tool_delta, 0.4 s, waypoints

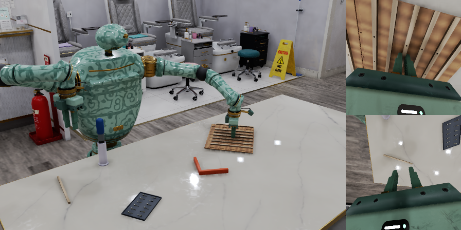R -393 530 1206, 0 100 0, 86 0 -51, 30. L 321 792 1664, 3 99 10, -22 11 -97, 8. Base. Camera 816, 0 38 93, 100 0 0

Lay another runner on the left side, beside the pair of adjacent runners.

R500501500 L501500503493500500492 B500500500
